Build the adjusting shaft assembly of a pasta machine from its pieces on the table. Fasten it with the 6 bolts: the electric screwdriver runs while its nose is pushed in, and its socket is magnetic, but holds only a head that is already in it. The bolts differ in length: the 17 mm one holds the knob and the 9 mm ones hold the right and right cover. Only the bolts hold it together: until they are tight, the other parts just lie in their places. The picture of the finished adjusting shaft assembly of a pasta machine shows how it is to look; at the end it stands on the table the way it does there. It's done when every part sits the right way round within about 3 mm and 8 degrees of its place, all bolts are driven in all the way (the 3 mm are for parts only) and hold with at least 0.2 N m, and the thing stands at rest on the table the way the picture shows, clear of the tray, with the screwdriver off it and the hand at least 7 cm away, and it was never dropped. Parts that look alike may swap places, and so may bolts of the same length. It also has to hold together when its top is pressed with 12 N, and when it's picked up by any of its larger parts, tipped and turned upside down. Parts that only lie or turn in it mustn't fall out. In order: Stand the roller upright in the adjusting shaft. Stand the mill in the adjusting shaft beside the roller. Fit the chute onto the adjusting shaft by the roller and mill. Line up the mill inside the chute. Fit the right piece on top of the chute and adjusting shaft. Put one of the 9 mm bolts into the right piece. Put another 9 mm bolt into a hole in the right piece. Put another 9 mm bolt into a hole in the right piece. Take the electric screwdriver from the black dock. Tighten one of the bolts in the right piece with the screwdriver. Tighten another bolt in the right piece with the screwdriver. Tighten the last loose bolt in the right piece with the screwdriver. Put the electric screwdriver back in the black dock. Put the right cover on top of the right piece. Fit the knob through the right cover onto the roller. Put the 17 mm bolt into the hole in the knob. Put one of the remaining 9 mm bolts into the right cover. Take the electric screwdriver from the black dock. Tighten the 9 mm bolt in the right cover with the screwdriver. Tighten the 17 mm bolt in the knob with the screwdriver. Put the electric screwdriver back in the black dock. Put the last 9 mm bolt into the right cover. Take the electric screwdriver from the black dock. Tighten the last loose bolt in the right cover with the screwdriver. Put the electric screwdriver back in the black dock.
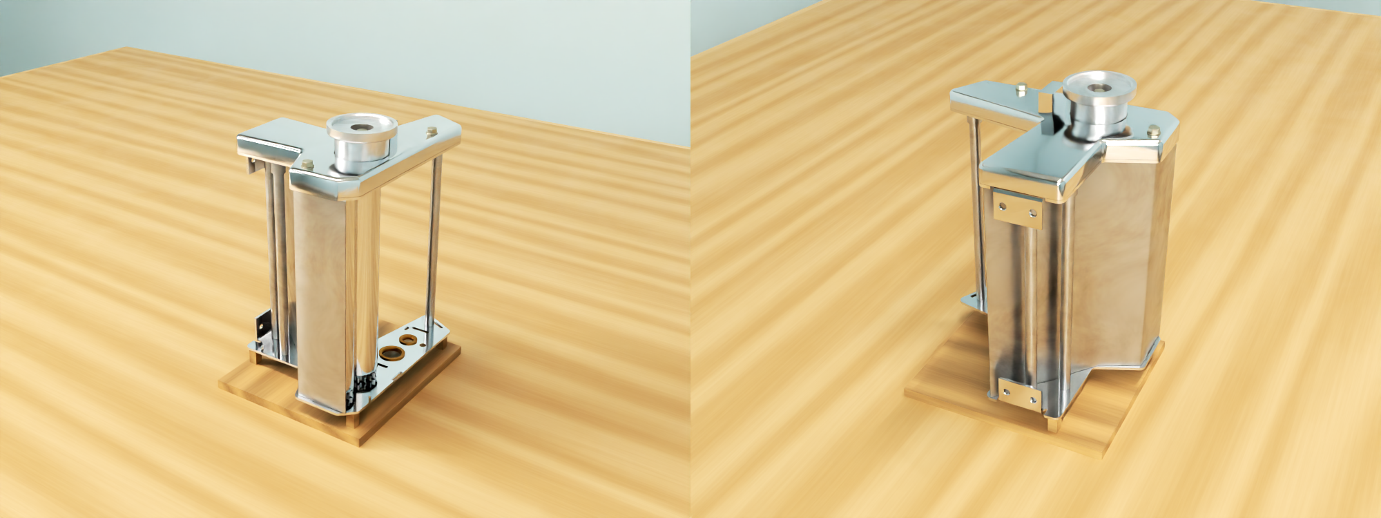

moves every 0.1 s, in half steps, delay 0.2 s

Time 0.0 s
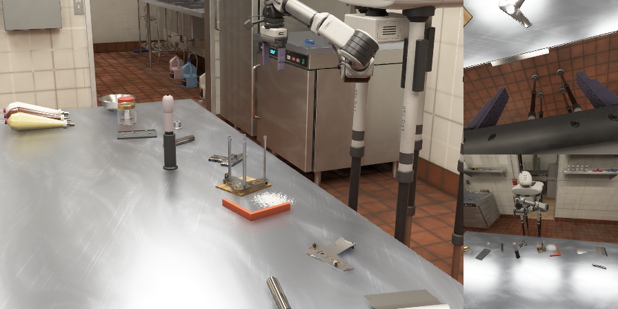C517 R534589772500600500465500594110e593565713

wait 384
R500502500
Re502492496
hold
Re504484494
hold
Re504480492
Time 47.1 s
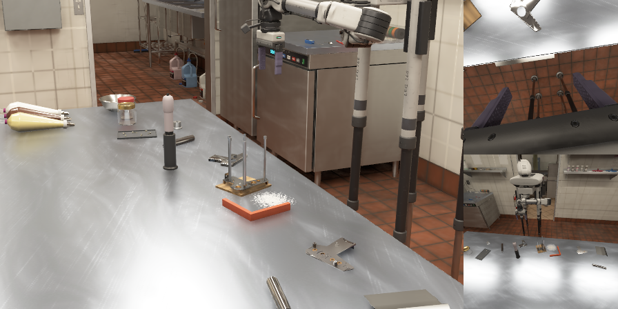C517 R530592762500600500455500589098e601548708

R463524409498452502492
R463524409498450502500
R463522409498448500492
R463522407500448500500
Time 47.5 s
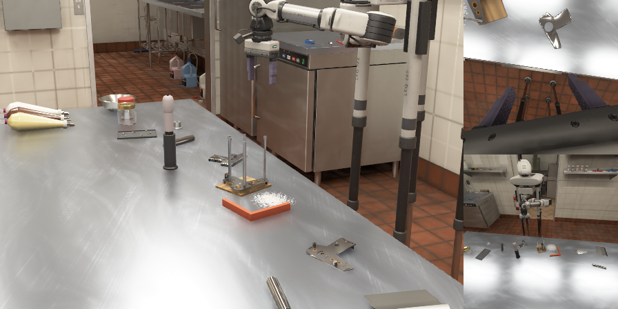C517 R522597742500600500429500571083e604551708

R463522409500448500492
R461524407498448500500
R459526407498448502494
R461528407498452502500
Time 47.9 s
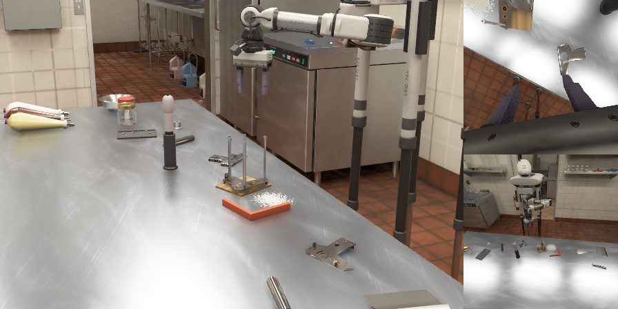C517 R514602722500600501408500538067e603552708

R461526407498456500496
R463520413498462500500
R467518421498470500500
R474514439500478502500
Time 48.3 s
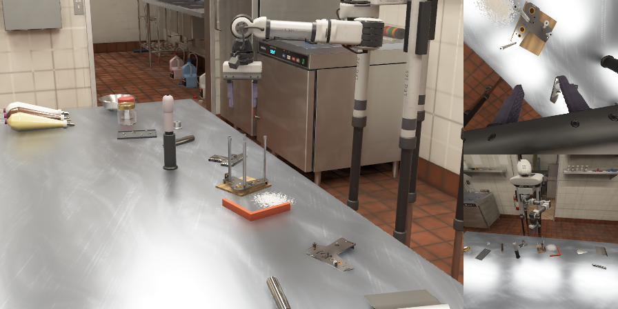C517 R506607702500600500400500503057e596554708

R481510459500486502500
R489506478
R496502492498498500503
hold
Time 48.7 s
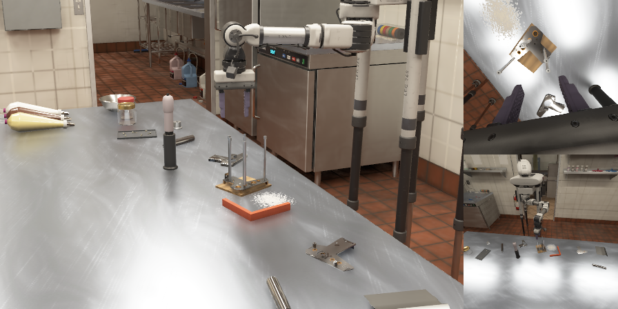C517 R500611688500600501401500486057e588556709

hold
hold
R500500500500500500496
hold
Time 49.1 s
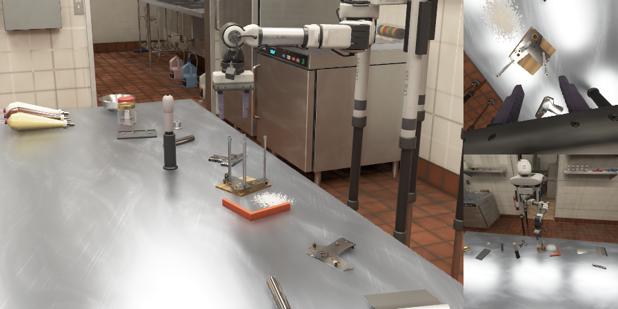C517 R500611687500600500401500485060e587556710

hold
R498500500500500500506
hold
R500500500
hold
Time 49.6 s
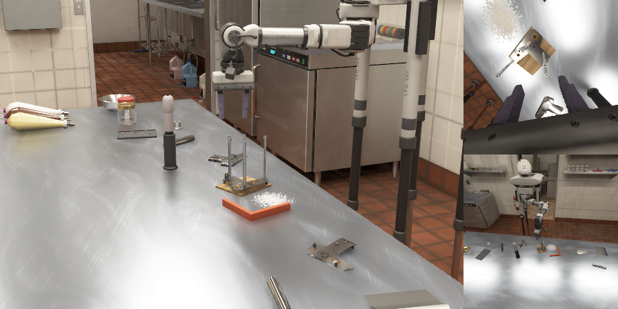C517 R500611687500600500401500485056e587556710

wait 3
B501502500
B501505500
B502509500
B502512500
R500500500 B503514500
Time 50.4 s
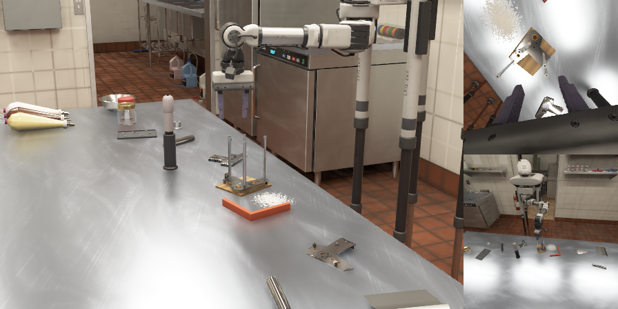C517 R500611687500600500401500485056e587556709

B504516500
B505519500
B505521500
B505524500
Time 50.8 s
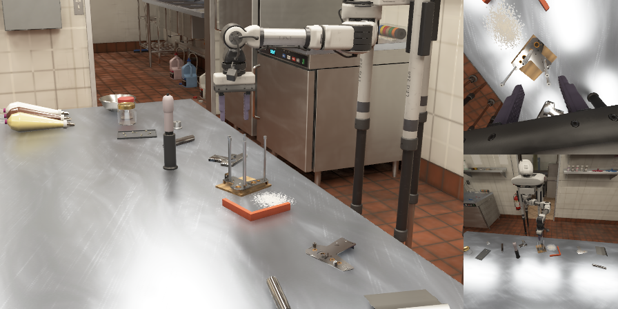C517 R501611681500600500401500485056e588556703

B506526500
B506528500
B507531500
B507533500
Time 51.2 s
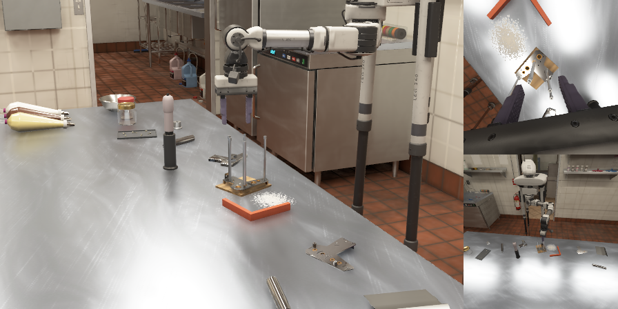C517 R502611670500600500401500485056e589556693

B508535500
B508536500
B509538500
B509539500
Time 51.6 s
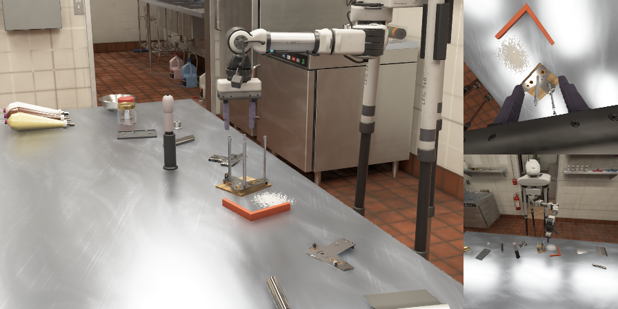C517 R504611656500600500401500485056e591556678

B510541500
B510542500
B510544500
B510544500
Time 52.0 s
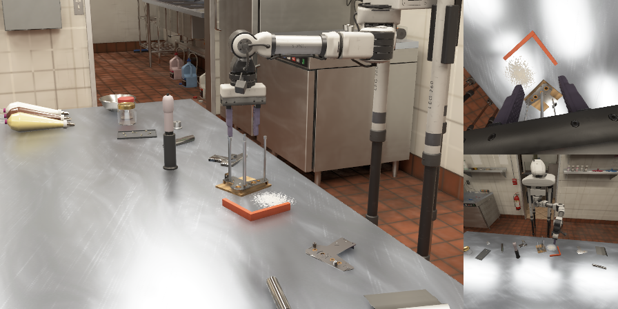C517 R506611639500600500401500485056e594556661

B510545500
B510545500
B510546500
B510546500
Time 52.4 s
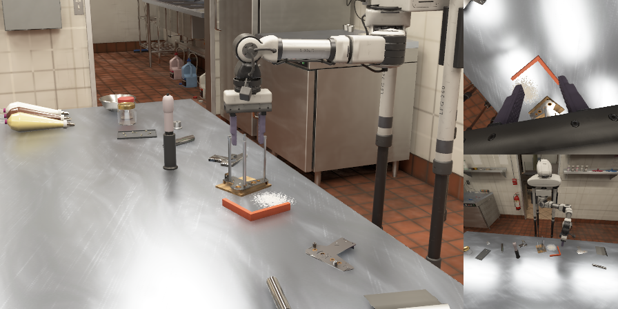C517 R509611619500600500401500485056e596556642

B511546500
B511546500
B510546500
B510545500
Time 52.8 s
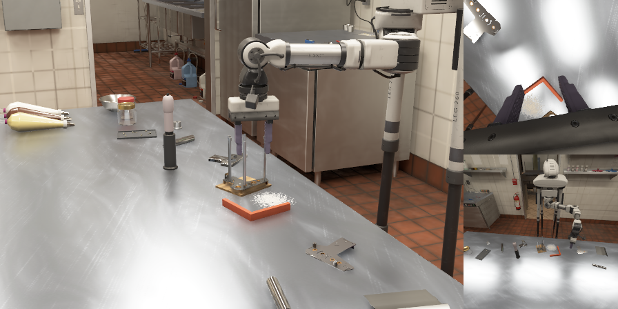C517 R512611599500600500401500485056e599556622

B510545500
B510544500
B510543500
B510541500
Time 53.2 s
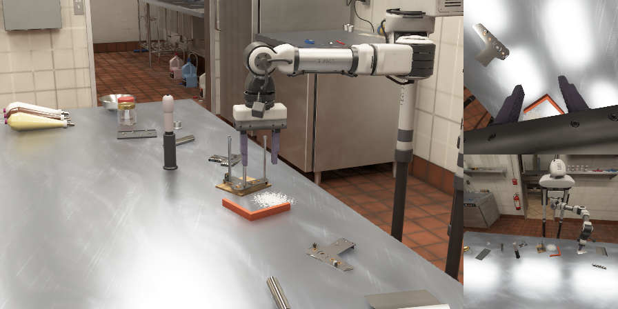C517 R514611579500600500401500485056e602556602

B509540500
B509539500
B509538500
B508536500
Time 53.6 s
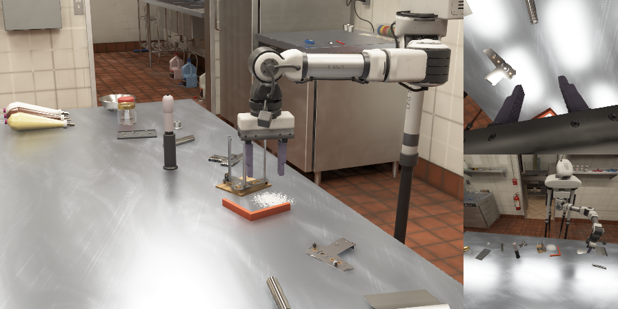C517 R517611561500600500401500485056e604556583

B507534500
B507532500
B507530500
B507528500
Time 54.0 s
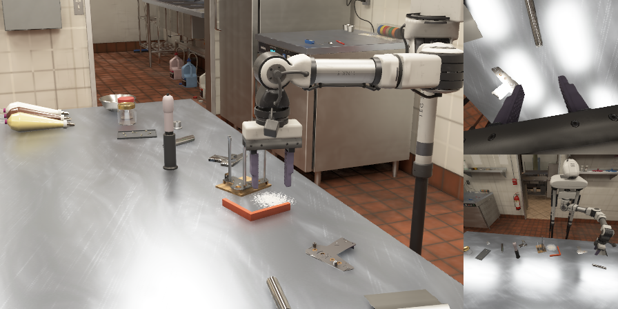C517 R519611545500600500401500485056e606556567

B506525500
B505523500
B504520500
B504518500
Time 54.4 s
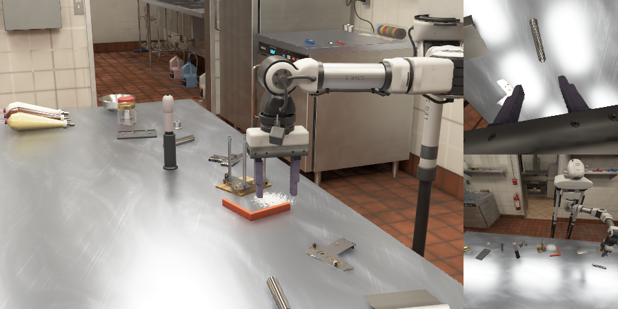C517 R521611532500600500401500485056e608556555

B504515500
B503513500
B502510500
B501507500
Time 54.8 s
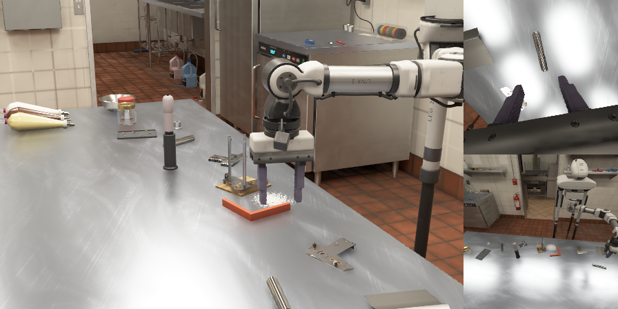C517 R522611524500600500401500485056e609556547

B501504500
hold
hold
hold
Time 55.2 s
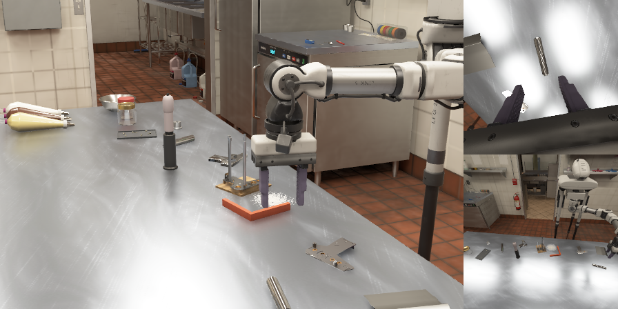C517 R522611521500600500401500485056e610556543

hold
hold
hold
hold
hold
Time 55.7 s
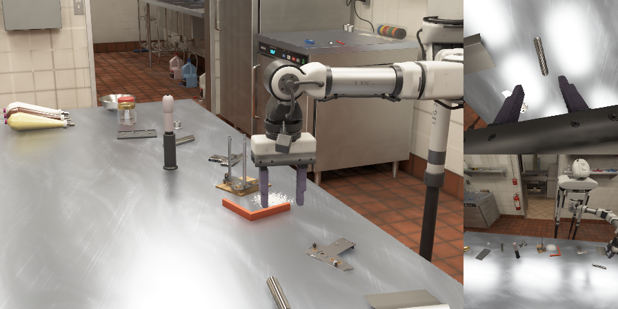C517 R522611521500600500401500485056e610556543

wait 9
R500502500
R500518502
R498536504
R500562504
R500582504
R500594504
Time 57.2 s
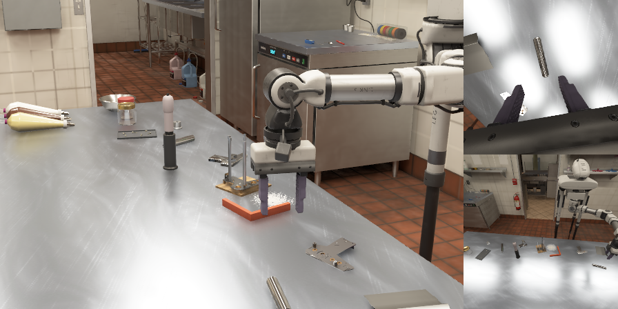C517 R522616521500600500401500485056e610558543

R498596506
R498594506
R498586504
R500564502
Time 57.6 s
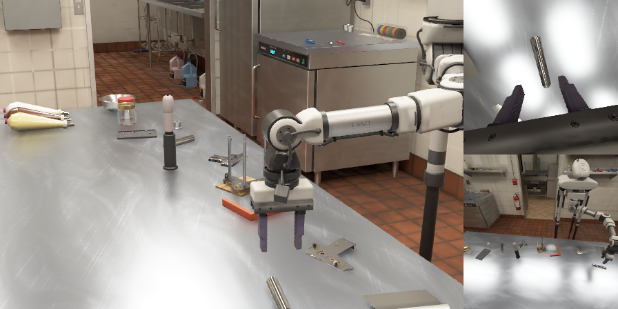C517 R522636523500600500401500485056e609567543

R502542502
R500520502
hold
hold
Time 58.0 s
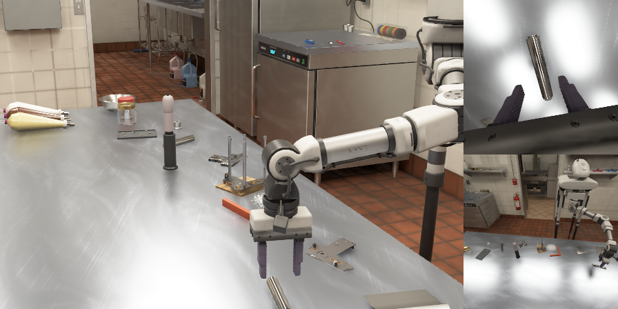C517 R522649523500600500401500485056e608574544

hold
R500500500
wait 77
R500500498500500500497
R502504488500500500496
R503506474500500500508
R507510458500500500497
R508514450
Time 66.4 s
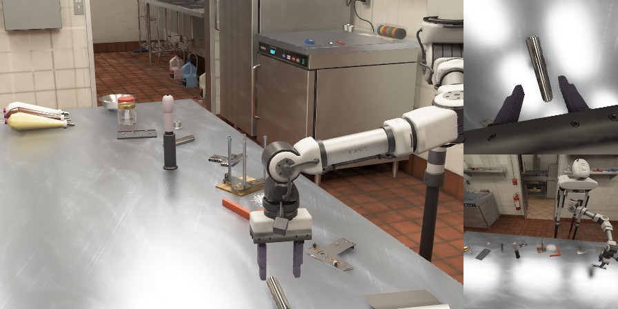C517 R522650521500600500401500485052e608575544

R508518448
R506522452
R503530468500498500497
R502536486
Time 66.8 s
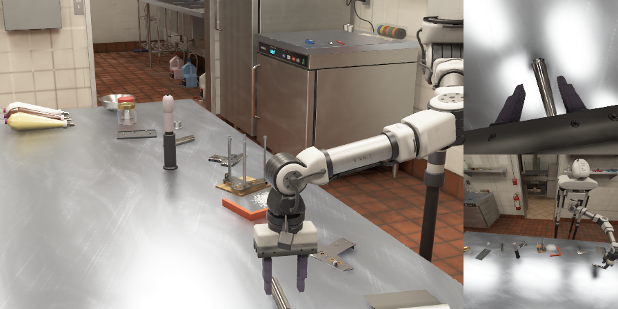C517 R524652512500600500401500485051e606577545

R502534496498500500497
R500526498
R498514500500500502497
hold
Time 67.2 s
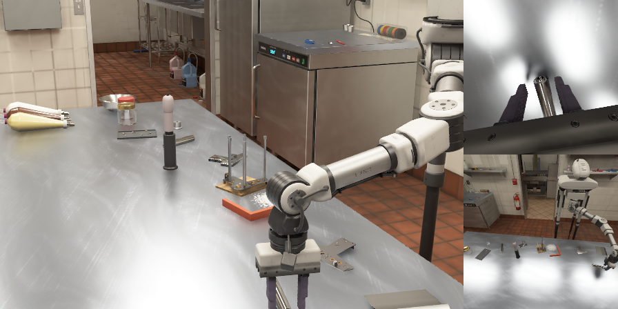C517 R524659508500600500401501484045e603580547

R500500500500500500497
R500500500
R500500500500500500497
hold
